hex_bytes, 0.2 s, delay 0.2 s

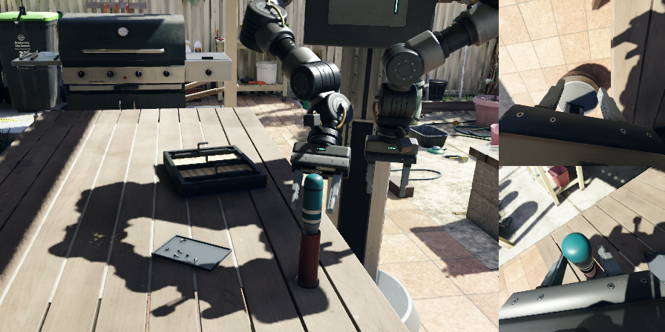R 124 372 823, -22 65 -73, -96 0 29, 58. L 321 424 1025, 0 100 0, -98 0 22, 62. Base. Camera 543, 1 34 94, 100 -2 0

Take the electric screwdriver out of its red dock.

7F67FC7FC800800800D6E8008008008008008006F4800800800
